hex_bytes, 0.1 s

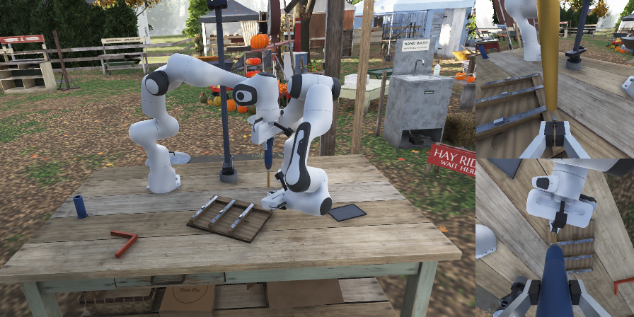R 101 449 1229, 1 100 -1, -57 0 -82, 32. L 110 673 1222, -64 19 74, 76 0 66, 2. Camera 798, -2 38 93, 100 5 0

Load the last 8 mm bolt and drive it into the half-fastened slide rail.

7FA80182F800800800FFF8007FF801800800800FF9
